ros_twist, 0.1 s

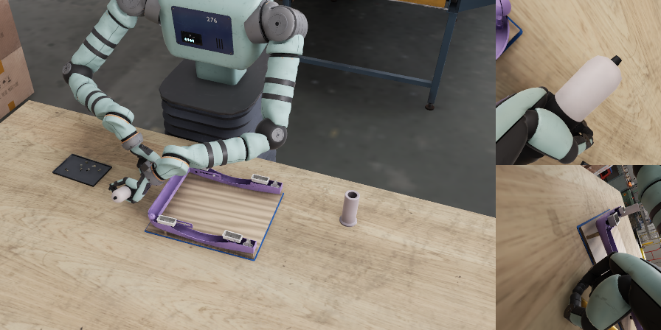R 396 -50 -1, 31 4 -95, -15 99 -1, 0, tips 15 34 90, 16 43 91, 6 37 53. L 532 -85 64, 15 -99 -5, -40 -11 91, 0, tips 13 -31 102, 17 -37 103, 4 -35 101. Base. Camera 1477 688 1132, -71 -28 -64, -37 93 1

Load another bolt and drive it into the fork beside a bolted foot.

right_twist: {linear: {x: 0.000, y: 0.000, z: 0.000}, angular: {x: 0.00, y: 0.00, z: 0.00}}
right_gripper: {position: 0.000}
right_thumb: {thumb_x: 0.000, thumb_y: 0.000, thumb_z: 0.000}
right_index: {index_x: 0.000, index_y: 0.000, index_z: 0.000}
right_middle: {middle_x: 0.000, middle_y: 0.000, middle_z: 0.000}
left_twist: {linear: {x: -0.014, y: -0.002, z: -0.005}, angular: {x: 0.00, y: 0.00, z: 0.00}}
left_gripper: {position: 0.000}
left_thumb: {thumb_x: 0.000, thumb_y: 0.000, thumb_z: 0.000}
left_index: {index_x: 0.000, index_y: 0.000, index_z: 0.000}
left_middle: {middle_x: 0.000, middle_y: 0.000, middle_z: 0.000}
cmd_vel: {linear: {x: 0.000, y: 0.000}, angular: {z: 0.00}}
